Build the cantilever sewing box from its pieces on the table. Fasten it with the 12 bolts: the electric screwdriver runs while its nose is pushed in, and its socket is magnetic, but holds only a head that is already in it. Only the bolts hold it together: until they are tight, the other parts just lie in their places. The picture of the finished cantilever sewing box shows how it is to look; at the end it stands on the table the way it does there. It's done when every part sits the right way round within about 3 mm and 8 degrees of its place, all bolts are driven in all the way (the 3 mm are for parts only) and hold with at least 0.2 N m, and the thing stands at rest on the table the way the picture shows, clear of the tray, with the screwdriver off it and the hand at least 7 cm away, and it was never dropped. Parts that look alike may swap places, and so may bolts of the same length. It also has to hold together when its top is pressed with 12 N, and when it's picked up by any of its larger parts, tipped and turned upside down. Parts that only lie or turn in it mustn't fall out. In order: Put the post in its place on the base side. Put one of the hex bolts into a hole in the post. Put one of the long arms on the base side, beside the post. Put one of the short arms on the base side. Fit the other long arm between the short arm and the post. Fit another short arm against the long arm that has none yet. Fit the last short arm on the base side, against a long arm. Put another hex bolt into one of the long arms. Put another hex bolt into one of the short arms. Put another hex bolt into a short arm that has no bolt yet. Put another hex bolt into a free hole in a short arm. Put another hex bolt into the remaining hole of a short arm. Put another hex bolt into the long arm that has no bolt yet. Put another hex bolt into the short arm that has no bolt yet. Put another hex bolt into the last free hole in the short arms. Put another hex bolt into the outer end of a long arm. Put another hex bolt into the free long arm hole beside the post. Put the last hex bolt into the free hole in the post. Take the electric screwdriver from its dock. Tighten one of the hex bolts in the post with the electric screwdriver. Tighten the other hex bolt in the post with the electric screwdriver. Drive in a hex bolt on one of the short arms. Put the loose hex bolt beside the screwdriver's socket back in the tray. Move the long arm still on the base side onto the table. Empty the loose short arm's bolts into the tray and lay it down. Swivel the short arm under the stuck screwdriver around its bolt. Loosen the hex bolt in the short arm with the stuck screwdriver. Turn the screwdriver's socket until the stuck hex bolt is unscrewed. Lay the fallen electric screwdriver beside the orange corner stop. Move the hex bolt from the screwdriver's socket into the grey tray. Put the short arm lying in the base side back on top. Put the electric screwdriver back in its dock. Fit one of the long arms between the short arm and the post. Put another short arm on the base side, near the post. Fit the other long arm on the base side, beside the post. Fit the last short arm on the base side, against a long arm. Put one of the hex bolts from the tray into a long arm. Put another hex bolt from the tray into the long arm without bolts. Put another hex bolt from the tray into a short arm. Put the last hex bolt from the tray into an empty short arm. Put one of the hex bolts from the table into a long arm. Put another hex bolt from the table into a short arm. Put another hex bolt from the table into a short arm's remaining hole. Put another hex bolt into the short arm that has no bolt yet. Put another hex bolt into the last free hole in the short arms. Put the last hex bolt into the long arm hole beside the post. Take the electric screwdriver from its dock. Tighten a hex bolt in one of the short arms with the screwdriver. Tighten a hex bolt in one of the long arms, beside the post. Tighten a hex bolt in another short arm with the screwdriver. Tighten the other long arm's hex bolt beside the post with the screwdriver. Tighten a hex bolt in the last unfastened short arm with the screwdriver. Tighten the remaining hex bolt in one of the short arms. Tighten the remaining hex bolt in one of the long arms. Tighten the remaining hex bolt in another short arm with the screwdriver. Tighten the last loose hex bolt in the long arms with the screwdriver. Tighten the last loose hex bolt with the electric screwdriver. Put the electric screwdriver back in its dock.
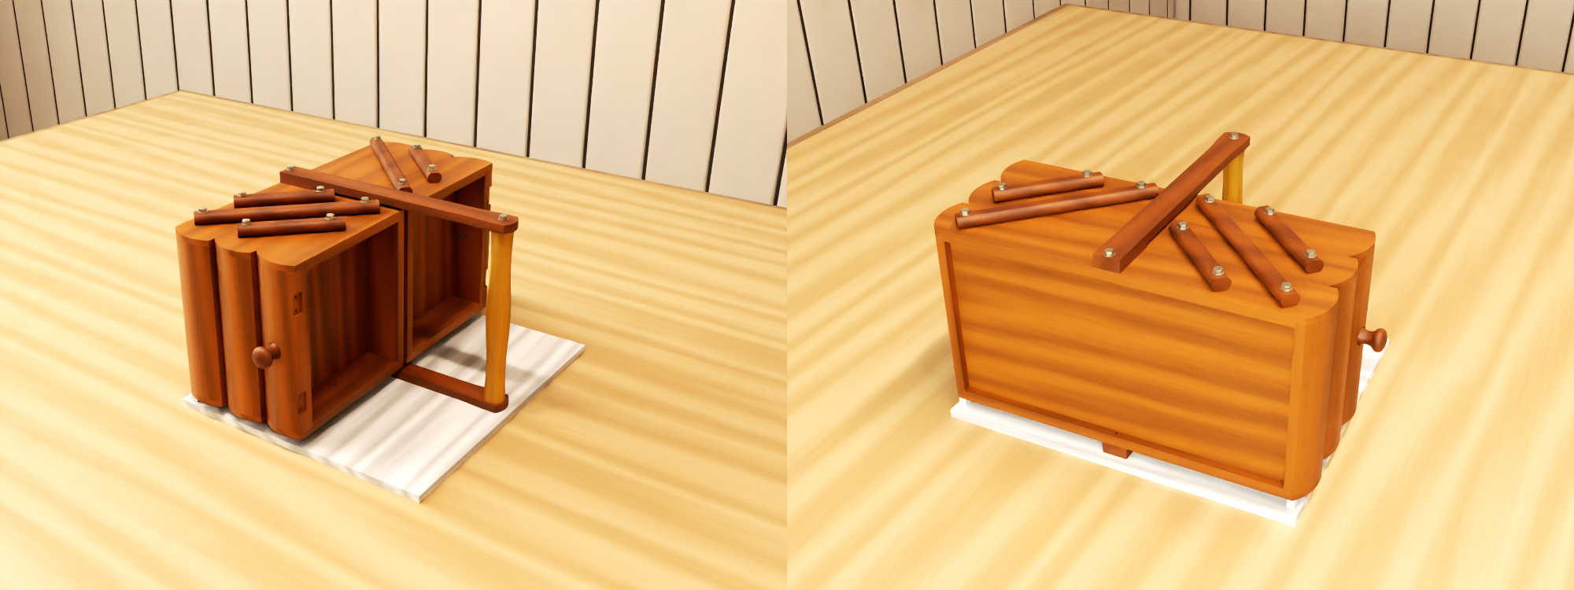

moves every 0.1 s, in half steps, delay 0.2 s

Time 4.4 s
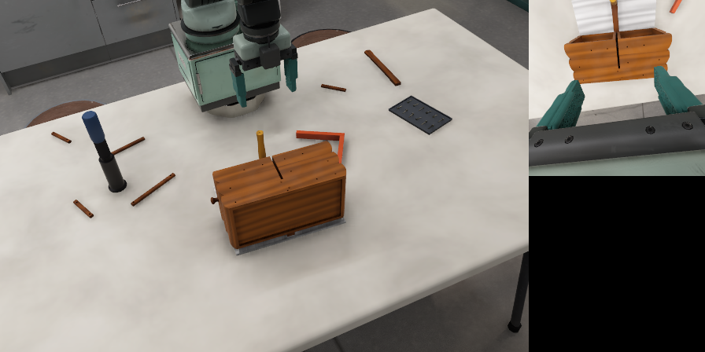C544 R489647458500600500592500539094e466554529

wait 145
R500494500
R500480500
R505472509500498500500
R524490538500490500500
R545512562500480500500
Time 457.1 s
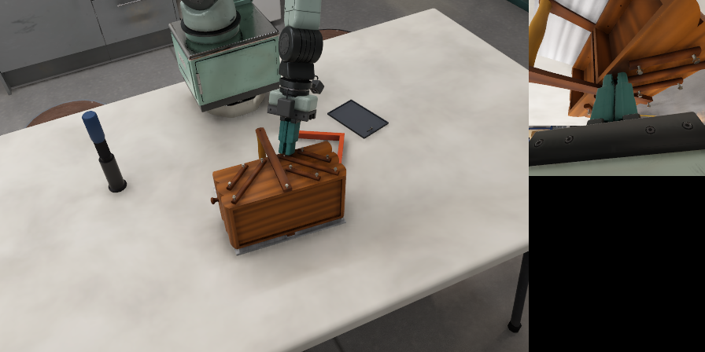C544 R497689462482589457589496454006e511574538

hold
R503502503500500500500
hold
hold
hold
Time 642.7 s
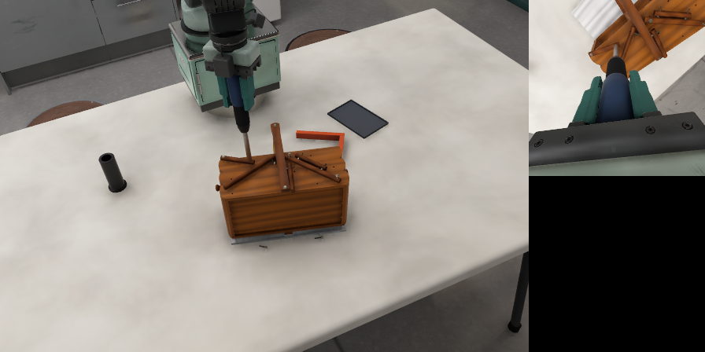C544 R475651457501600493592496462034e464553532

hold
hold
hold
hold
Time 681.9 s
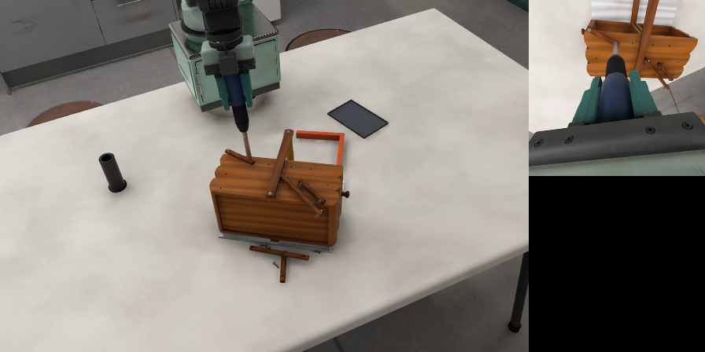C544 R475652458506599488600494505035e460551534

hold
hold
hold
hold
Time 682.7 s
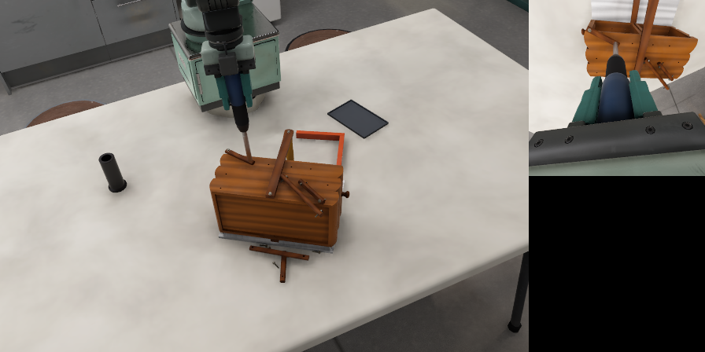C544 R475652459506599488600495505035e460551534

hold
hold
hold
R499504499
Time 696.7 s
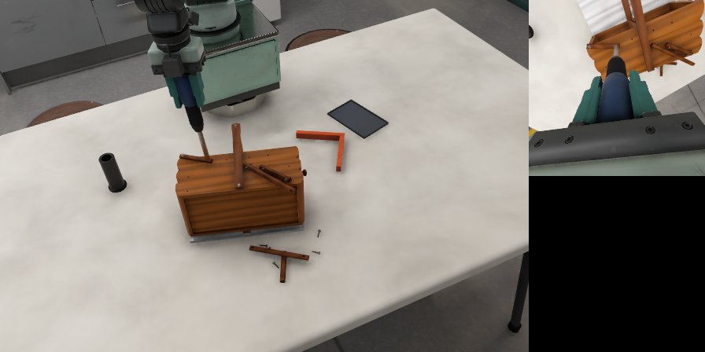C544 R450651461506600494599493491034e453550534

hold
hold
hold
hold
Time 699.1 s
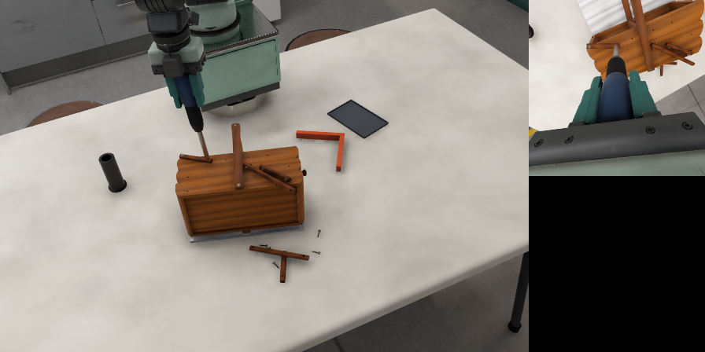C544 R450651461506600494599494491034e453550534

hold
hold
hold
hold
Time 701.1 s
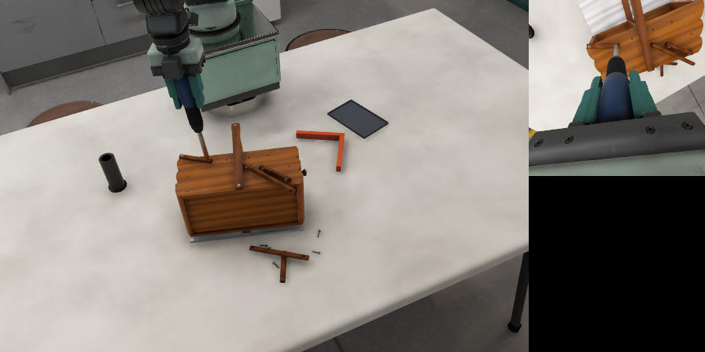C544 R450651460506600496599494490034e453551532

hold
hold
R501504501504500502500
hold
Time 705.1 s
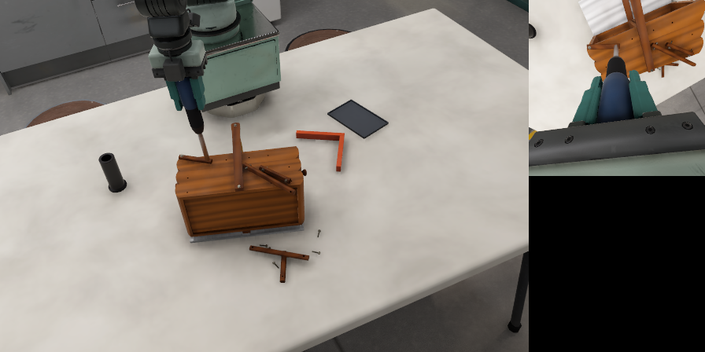C544 R451651458504600498599496490034e454552530

R504504502505498506500
hold
hold
hold
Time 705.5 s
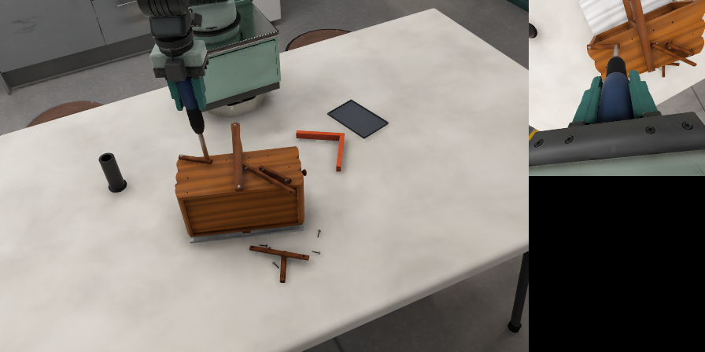C544 R452651458503600498599497490034e454552530

hold
hold
hold
hold
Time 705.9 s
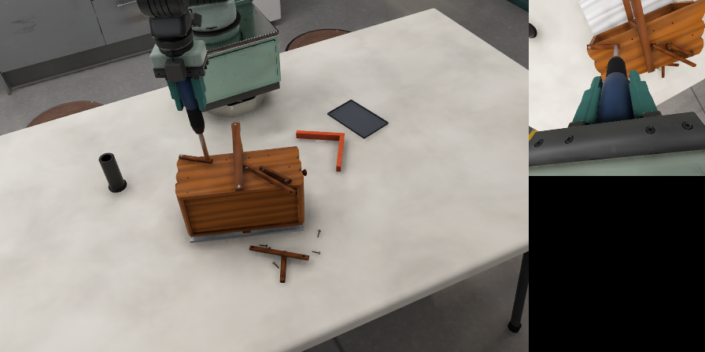C544 R452651458504600499599496491034e454552530

hold
hold
hold
hold
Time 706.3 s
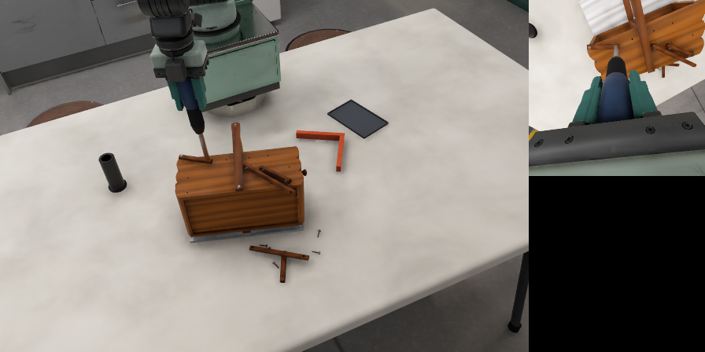C544 R452651458503600499599497490034e454552530

hold
hold
hold
hold
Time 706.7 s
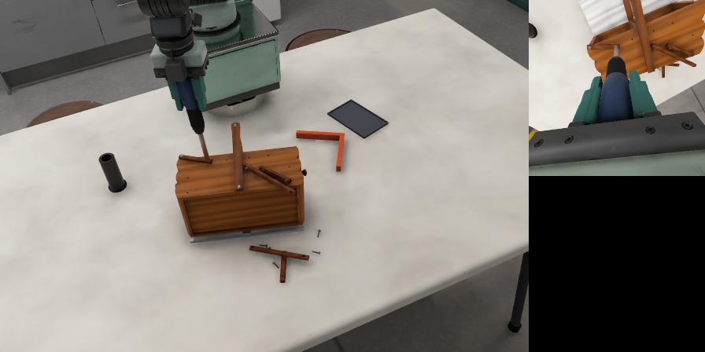C544 R452651458503600499599497490034e454552530

hold
hold
hold
hold
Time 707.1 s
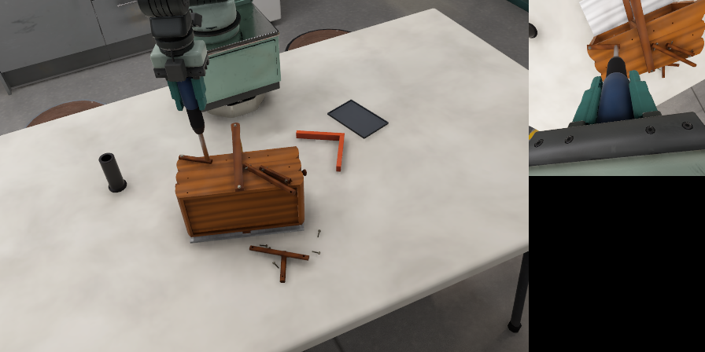C544 R452651458503600499599497490034e454552530

hold
hold
R504504502
hold
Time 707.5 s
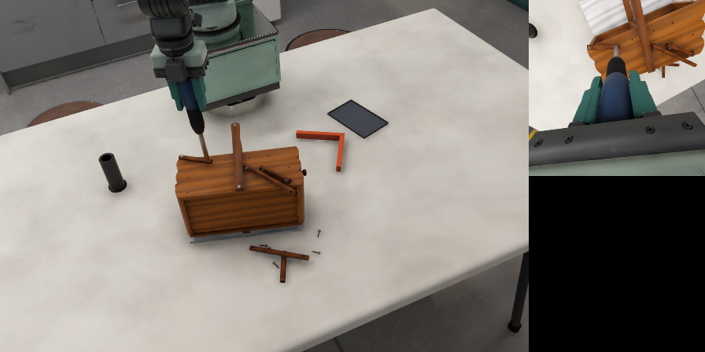C544 R452651458503600499599497491034e454552530

hold
hold
hold
hold
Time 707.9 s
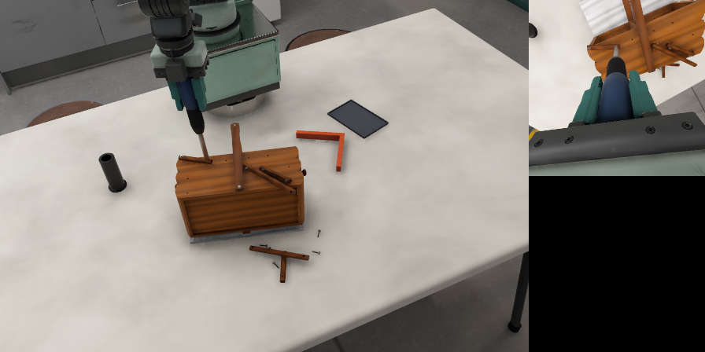C544 R452651458503600499599497490034e454552530

hold
hold
hold
hold
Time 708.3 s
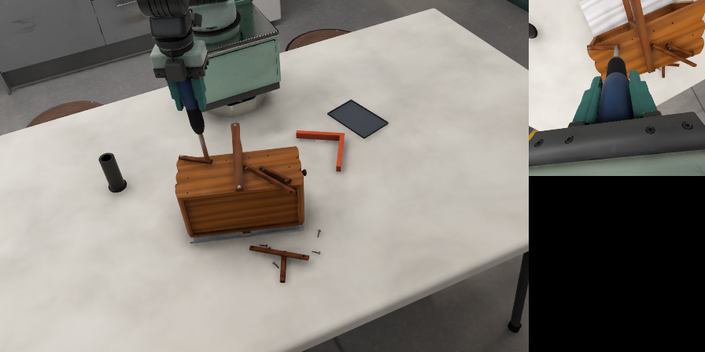C544 R452651458503600499599497491034e454552530

hold
hold
R507504502504500507500
R508504503503500509500
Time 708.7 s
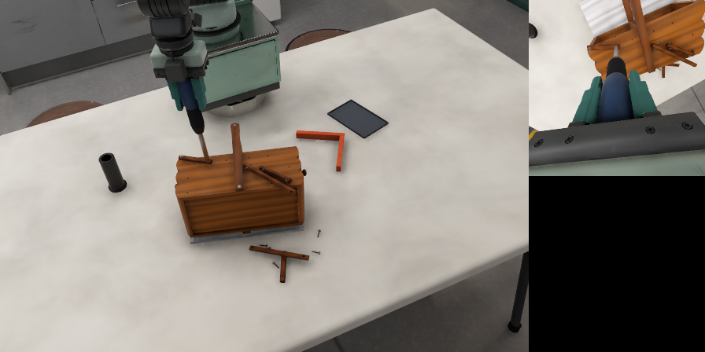C544 R452651458503600499599497490034e454552530

R508506503
R507506504504500507500
R507506502503502509500
R506506500500502511500
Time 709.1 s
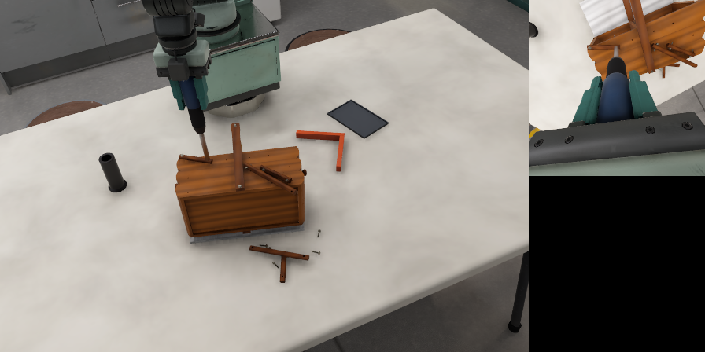C544 R453651458502600499600498491034e455552530

R506506503
hold
hold
hold
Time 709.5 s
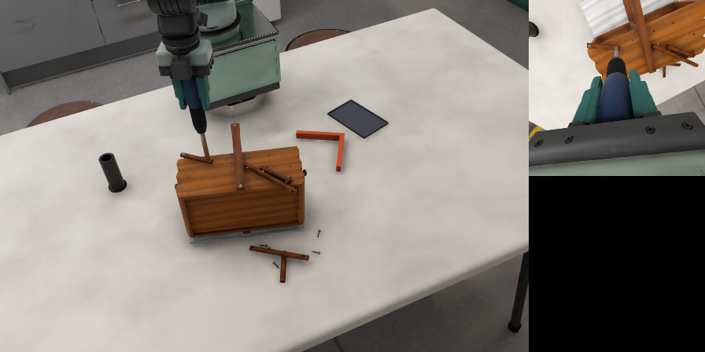C544 R454650459500600497600500490034e455552532

hold
hold
hold
hold
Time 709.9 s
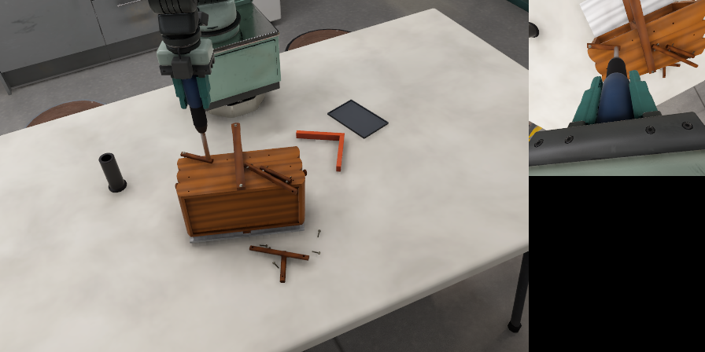C544 R453650459500600497600499490034e455552532

hold
hold
hold
hold
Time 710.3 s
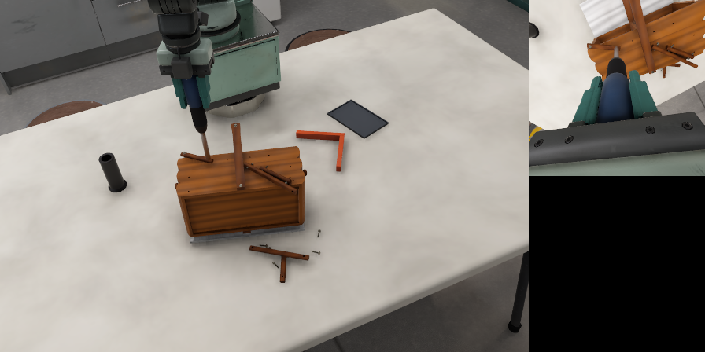C544 R453650459500600498600500490034e455552531

hold
hold
hold
hold
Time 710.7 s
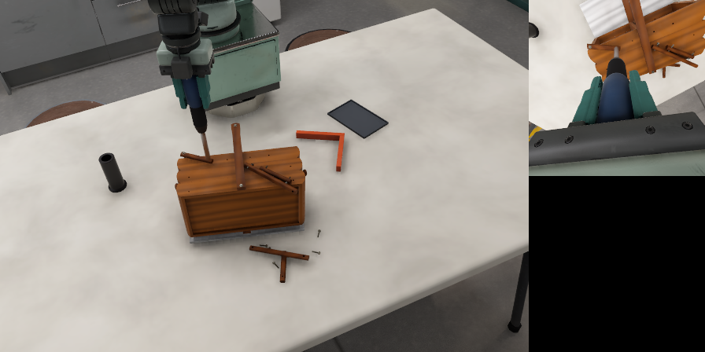C544 R453650459500600498600500490034e455552531

hold
hold
hold
hold
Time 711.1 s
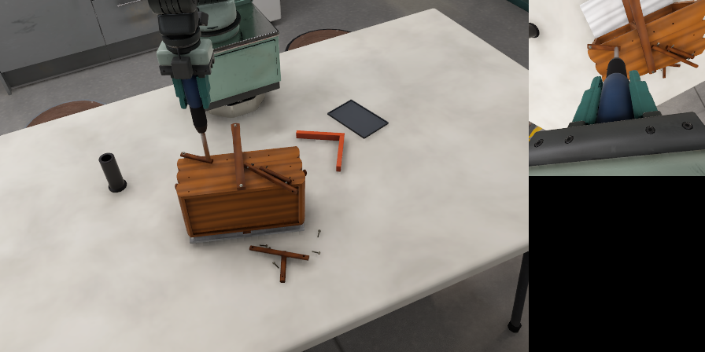C544 R454650459500600498600500491034e455552531

hold
hold
hold
hold
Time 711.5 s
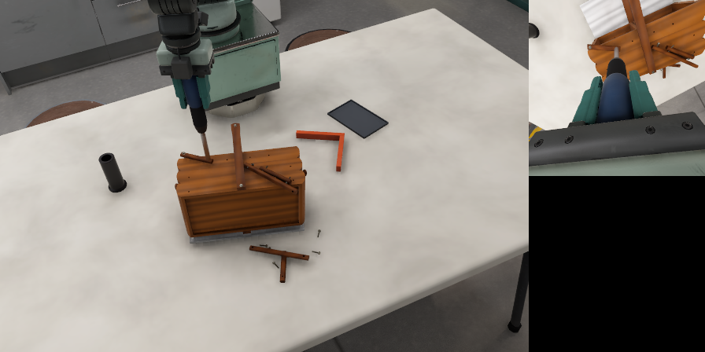C544 R454650459500600498600500490034e456552531

hold
hold
hold
hold
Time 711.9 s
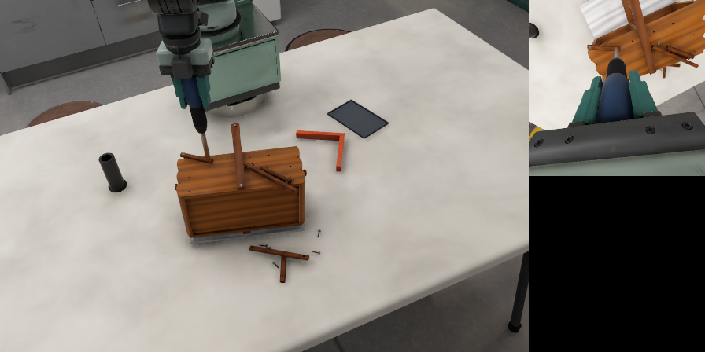C544 R453650459500600498600500490034e456552531

hold
hold
hold
hold
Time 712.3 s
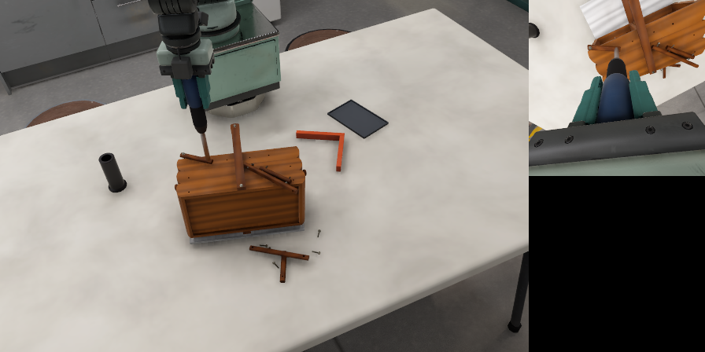C544 R453651459500600498600500491034e455552531

hold
hold
hold
hold
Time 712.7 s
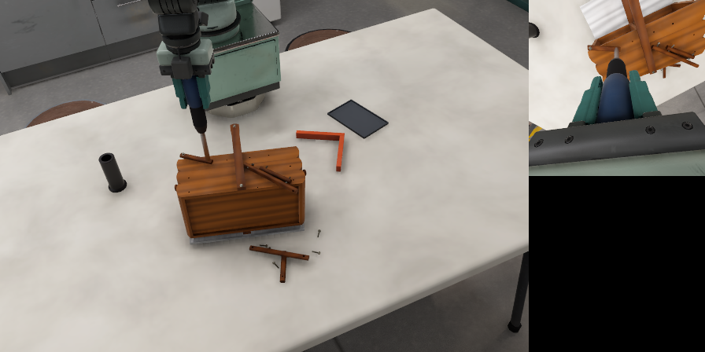C544 R453651459500600498600500490034e456552531

hold
hold
hold
hold
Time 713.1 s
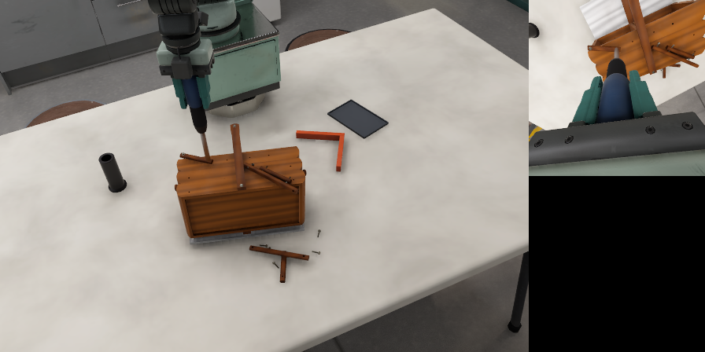C544 R454650459500600498600500490034e456552531

R504508502503500509500
hold
R504508502503500509500
R504508502503498509500
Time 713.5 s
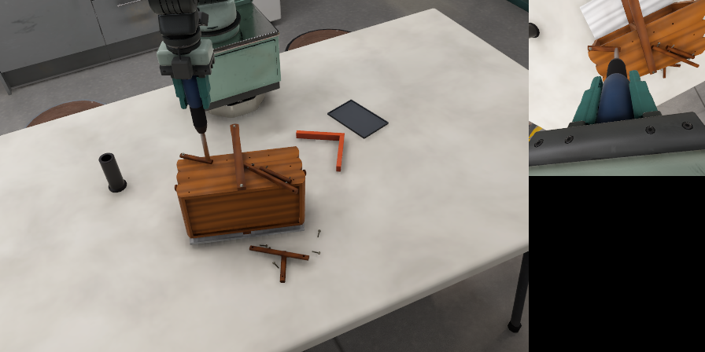C544 R454651459500600498600500490034e456552531

R504508502501498510500
hold
R501510501
hold
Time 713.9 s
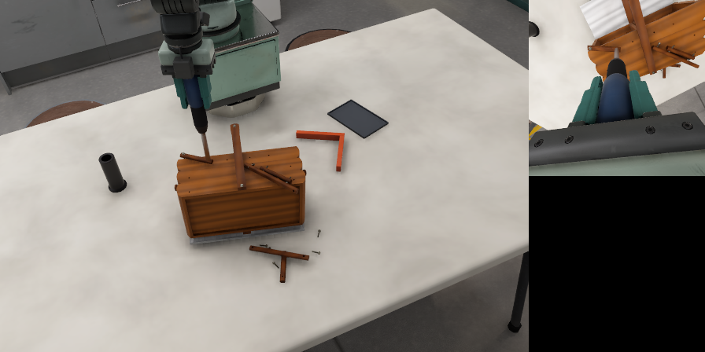C544 R454651459499600497600501491034e456552532

hold
R503510503501500510500
hold
hold
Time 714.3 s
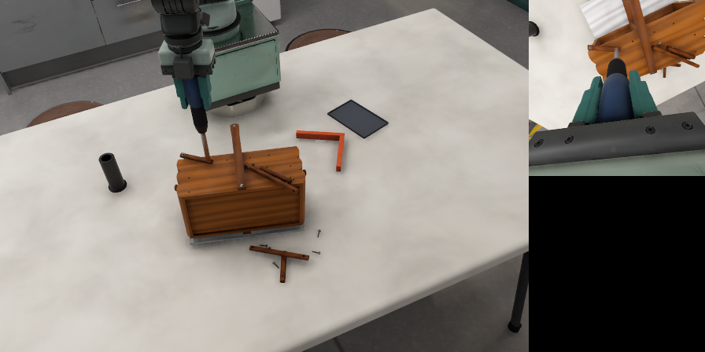C544 R454651459499600497600501491034e456551532

hold
hold
hold
hold
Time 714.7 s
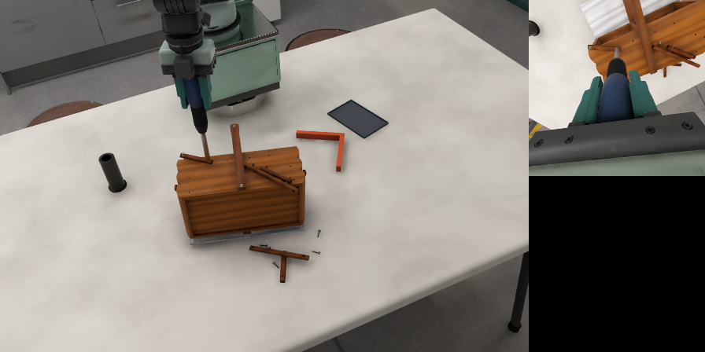C544 R454651459498600496600501491034e456551532

hold
hold
hold
hold
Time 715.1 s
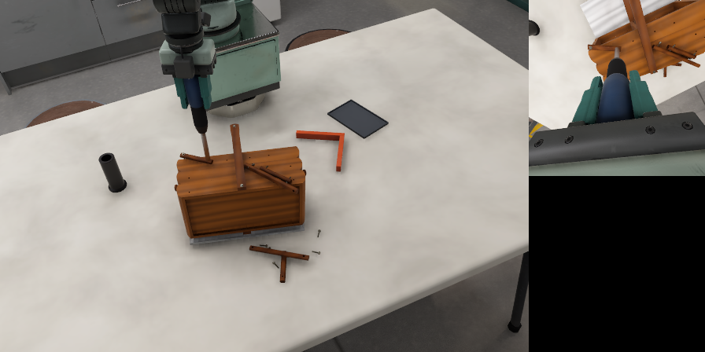C544 R454651459498600496600501491035e456551532

hold
hold
hold
hold
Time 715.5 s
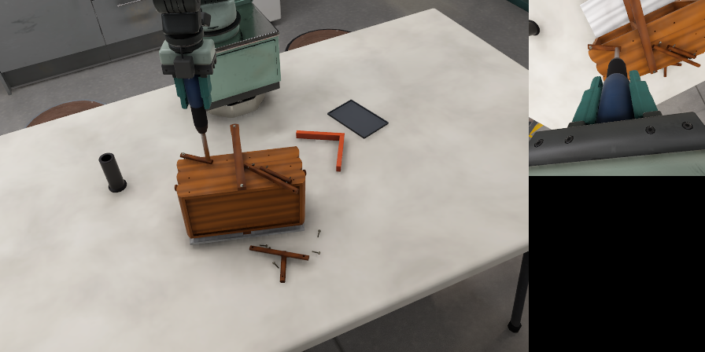C544 R454651459498600496600501491035e456551532

hold
hold
hold
hold
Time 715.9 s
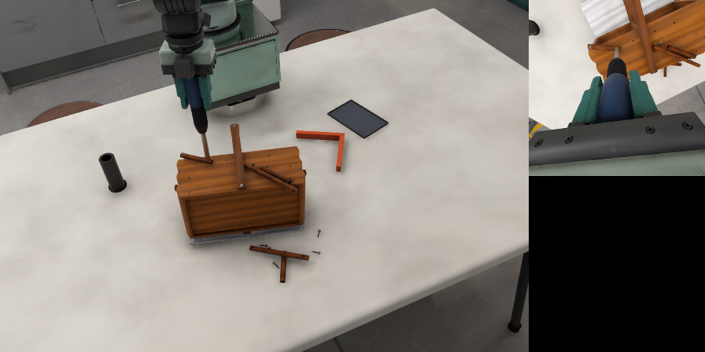C544 R454651459498600496600502491035e456551532

hold
hold
hold
hold
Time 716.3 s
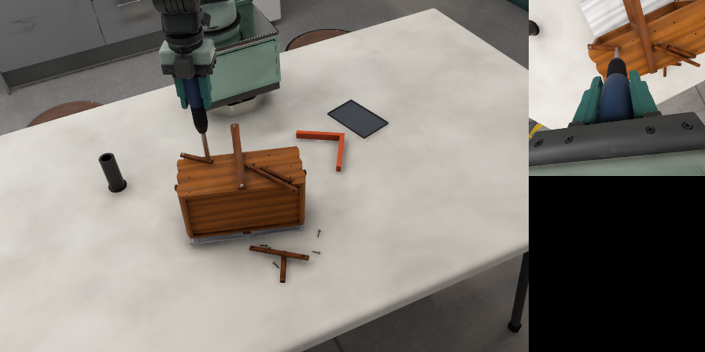C544 R454651459498600496600501491035e456551532

hold
hold
hold
hold
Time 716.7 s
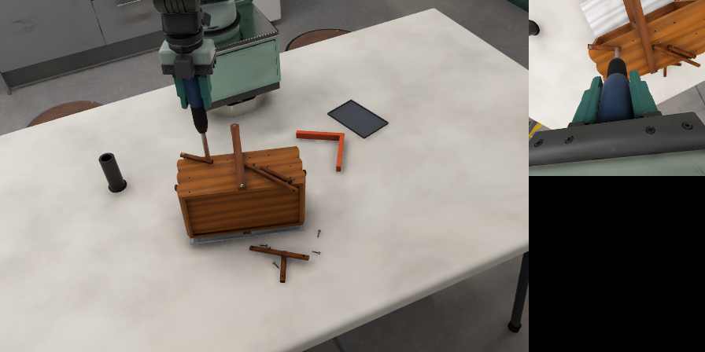C544 R454651459498600496600501491035e456551532

hold
hold
hold
hold
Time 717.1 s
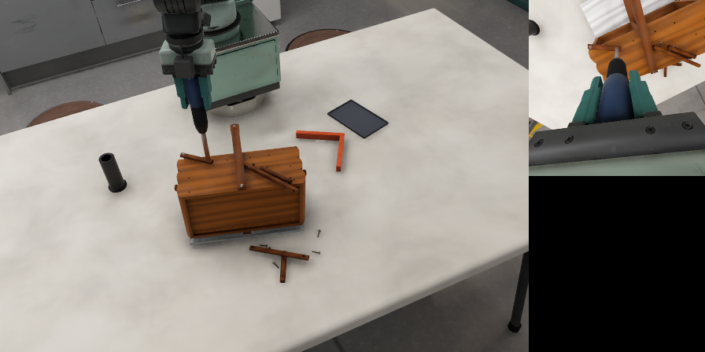C544 R454651459498600496600501491035e456551532

hold
hold
hold
hold
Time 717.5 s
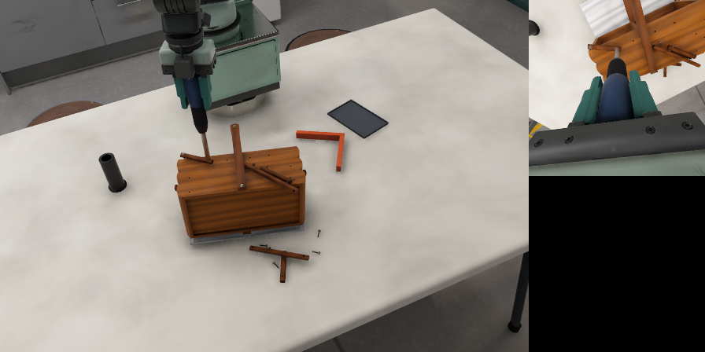C544 R454651459498600496600501491035e456551532

hold
hold
hold
hold
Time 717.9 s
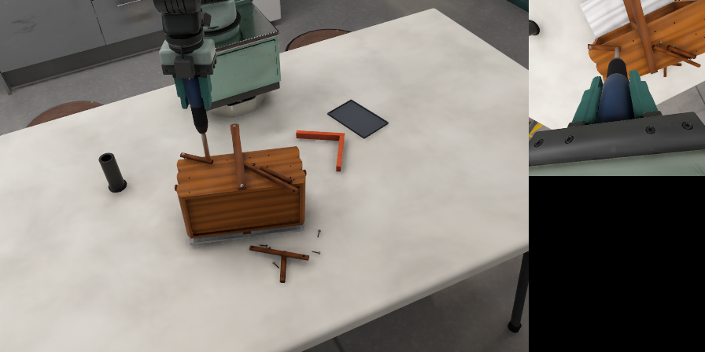C544 R454651459498600496600501491035e456551532

hold
hold
hold
hold
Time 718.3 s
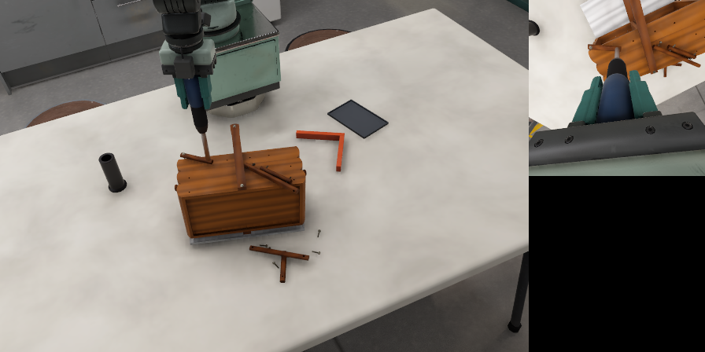C544 R454651459498600496600501491035e456551532

hold
hold
hold
R501508501
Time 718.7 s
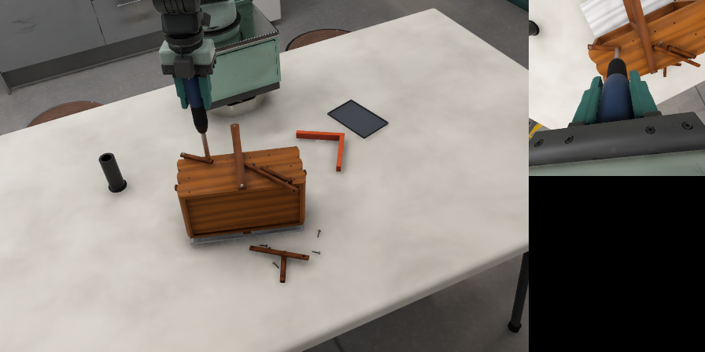C544 R454651459498600496600501491035e456551532

hold
hold
hold
hold
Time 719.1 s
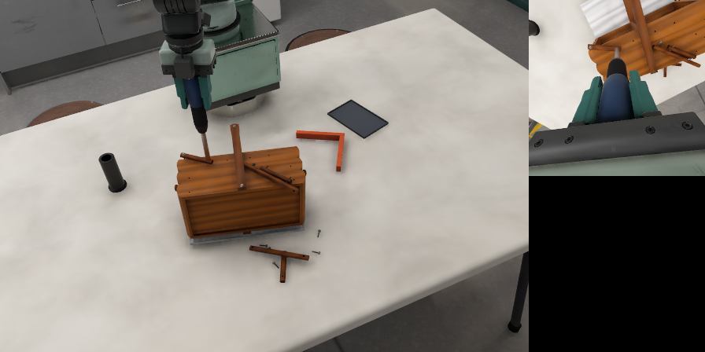C544 R454651459498600496600502491035e456551532

hold
hold
hold
hold
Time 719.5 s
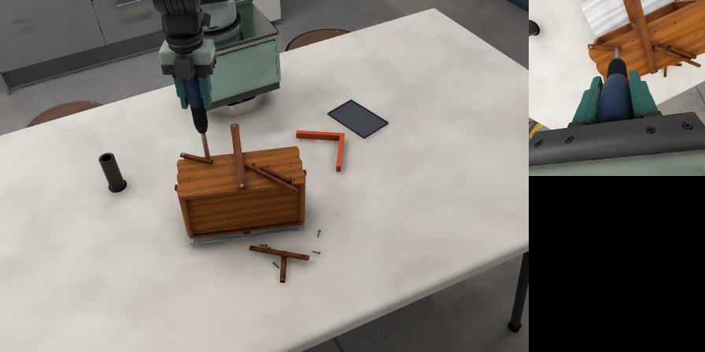C544 R454651459498600496600501491035e456551532

hold
hold
hold
hold
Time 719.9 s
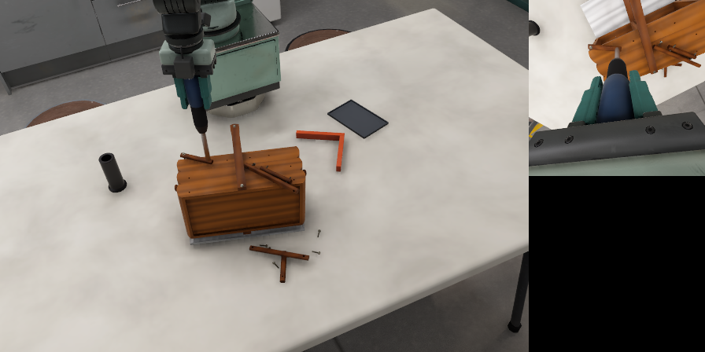C544 R454651459498600496600501491035e456551532

hold
hold
hold
hold
